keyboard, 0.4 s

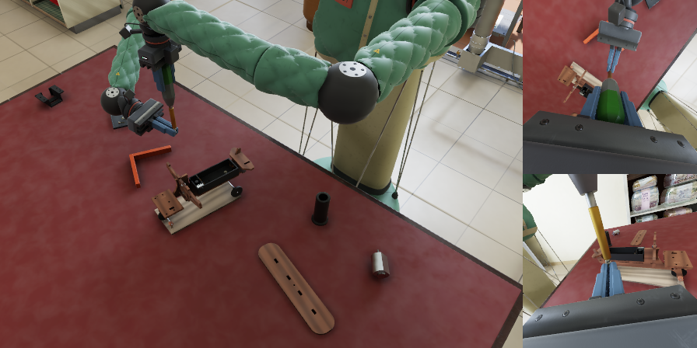R -256 906 984, 87 14 -48, -48 -1 -87, 3. L -248 730 979, -1 100 0, 48 0 88, 33. Camera 1057, 0 74 67, 100 0 0

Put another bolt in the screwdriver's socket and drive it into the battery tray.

R> r2 s1 x2 L> x13
